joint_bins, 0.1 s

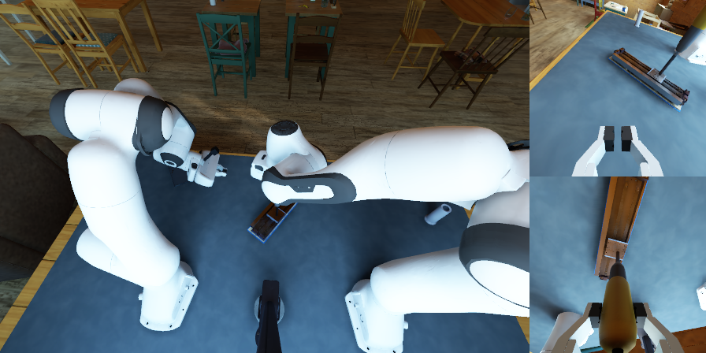R joints 14 -9 37 142 8 45 65, 347 -3 237, 0 -1 -100, -33 -94 1, 34. L joints 12 22 -18 138 80 76 36, 494 242 111, 1 -92 -40, -96 -11 24, 8. Camera -87 7 904, 58 5 -81, 9 -100 0

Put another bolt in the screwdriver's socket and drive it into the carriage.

128 129 128 128 128 127 128 0 130 128 123 125 117 116 151 28
